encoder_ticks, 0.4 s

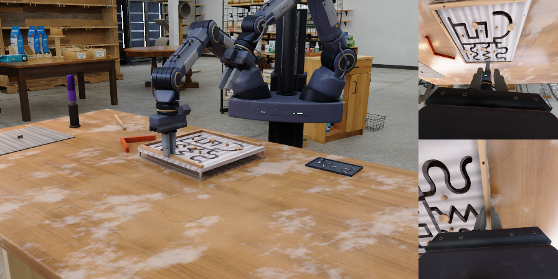R joints 5 70 -15 39 -6 68 -68, 668 -304 54, 1 1 -100, 87 -50 0, 11. L joints -58 48 -23 88 3 26 -1, 497 -169 236, 42 -35 -84, 64 77 0, 26. Torso joints 506. Base. Camera 1791 104 431, -93 -23 -27, -24 97 0
2107,2845,1882,2493,1981,2817,1278,11,1385,2592,1784,3054,2083,2348,2034,26,506,0,0,2048

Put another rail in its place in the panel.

2108,2846,1882,2493,1981,2816,1277,26,1385,2592,1784,3054,2083,2348,2034,26,506,0,0,2048
